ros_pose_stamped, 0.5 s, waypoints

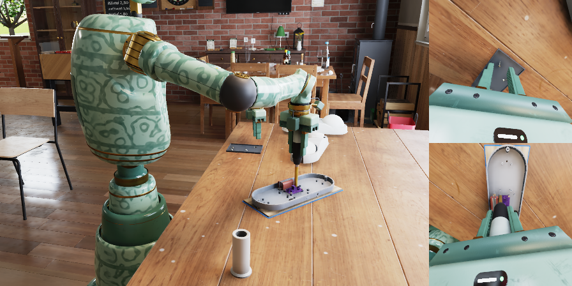R 501 -339 145, 1 0 -100, 49 -87 1, 30. L 549 96 61, 3 -1 -100, -11 -99 1, 30. Base. Camera -52 -1305 542, 26 91 -32, 96 -29 -2
right_pose: {position: {x: 0.5006, y: -0.3394, z: 0.1446}, orientation: {x: 0.967, y: 0.254, z: 0.004, w: 0.002}}
right_gripper: {position: 0.0299}
left_pose: {position: {x: 0.5489, y: 0.0964, z: 0.0610}, orientation: {x: 0.998, y: -0.053, z: 0.016, w: 0.005}}
left_gripper: {position: 0.0303}
base: {forward: 0.0000, left: 0.0000, turn_left: 0.000}

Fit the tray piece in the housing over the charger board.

right_pose: {position: {x: 0.5015, y: -0.3419, z: 0.1471}, orientation: {x: 0.967, y: 0.253, z: 0.004, w: -0.003}}
right_gripper: {position: 0.0000}
left_pose: {position: {x: 0.5493, y: 0.0962, z: 0.0607}, orientation: {x: 0.998, y: -0.053, z: 0.016, w: 0.004}}
base: {forward: 0.0000, left: -0.0001, turn_left: 0.000}
